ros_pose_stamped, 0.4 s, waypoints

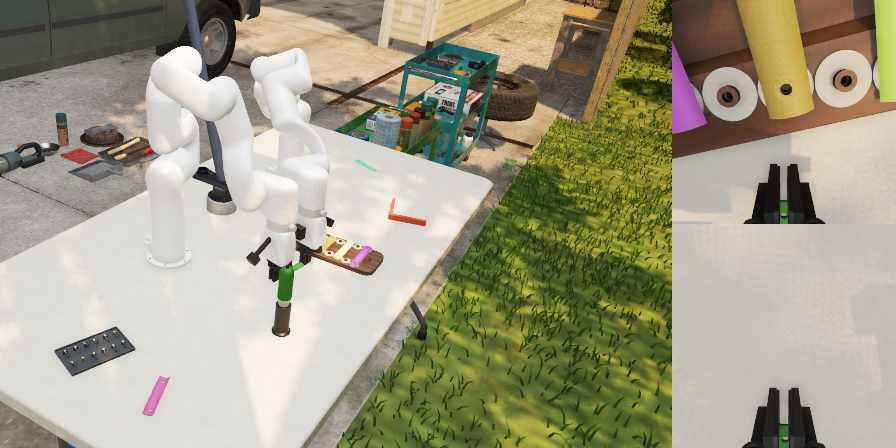R 359 -234 25, 0 -1 -100, -98 22 0, 6. L 385 -109 25, 0 1 -100, 98 -20 0, 5. Camera 1058 -1475 1010, -35 80 -49, 88 46 12
right_pose: {position: {x: 0.3587, y: -0.2342, z: 0.0251}, orientation: {x: 0.625, y: -0.780, z: 0.002, w: 0.004}}
right_gripper: {position: 0.0064}
left_pose: {position: {x: 0.3850, y: -0.1088, z: 0.0250}, orientation: {x: -0.775, y: -0.632, z: -0.002, w: 0.004}}
left_gripper: {position: 0.0054}

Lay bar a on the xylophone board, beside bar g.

right_pose: {position: {x: 0.3604, y: -0.2181, z: 0.0526}, orientation: {x: 0.630, y: -0.777, z: -0.001, w: 0.000}}
right_gripper: {position: 0.0082}
left_pose: {position: {x: 0.3821, y: -0.1045, z: 0.0537}, orientation: {x: -0.775, y: -0.633, z: 0.000, w: -0.001}}
left_gripper: {position: 0.0078}
